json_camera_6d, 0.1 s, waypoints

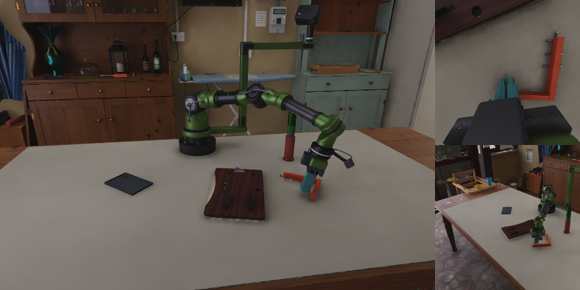R 288 138 959, -24 88 41, 27 -34 90, 6. Camera 507, 0 -93 -36
{"arm": {"position": [0.288, 0.138, 0.959], "rotation": [-0.934, -0.322, 0.155, 0.267, -0.343, 0.901], "gripper": 0.006}}

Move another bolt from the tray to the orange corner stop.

{"arm": {"position": [0.291, 0.143, 0.960], "rotation": [-0.936, -0.318, 0.151, 0.262, -0.344, 0.902], "gripper": 0.014}}
